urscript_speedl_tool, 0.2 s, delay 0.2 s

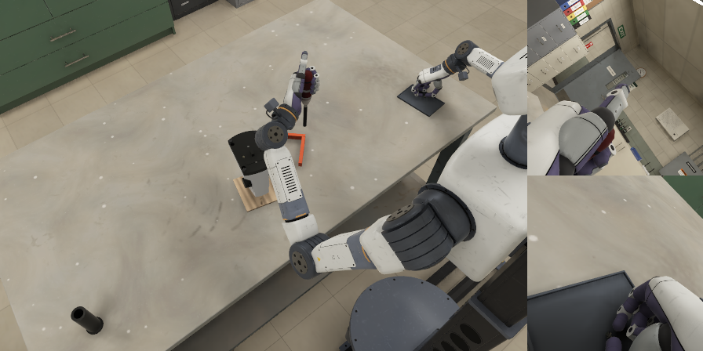R 545 1167 1173, -3 100 -9, -98 -1 22, 1, tips 18 35 106, 19 58 107, 7 44 74, -10 40 66, -21 39 60. L 122 744 843, 95 -18 27, 29 13 -95, 0, tips 68 -94 79, 22 -39 77, 5 -36 73, -11 -34 69, -29 -44 74. Base. Camera 1165, -5 81 58, 100 6 0

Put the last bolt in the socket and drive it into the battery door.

speedl(in_tool([0.000, 0.000, 0.000, 0.00, 0.00, 0.00]), a=5) # right
rq_move(250) # right
set_thumb([0.000, 0.000, 0.000]) # right
set_index([0.000, 0.000, 0.000]) # right
set_middle([0.000, 0.000, 0.000]) # right
set_ring([0.000, 0.000, 0.000]) # right
set_little([0.000, 0.000, 0.000]) # right
speedl(in_tool([0.000, 0.000, 0.000, 0.00, 0.00, 0.00]), a=5) # left
rq_move(255) # left
set_thumb([0.000, 0.000, 0.000]) # left
set_index([0.000, 0.000, 0.000]) # left
set_middle([0.000, 0.000, 0.000]) # left
set_ring([0.000, 0.000, 0.000]) # left
set_little([0.000, 0.000, 0.000]) # left
set_base([0.000, 0.000, 0.00])
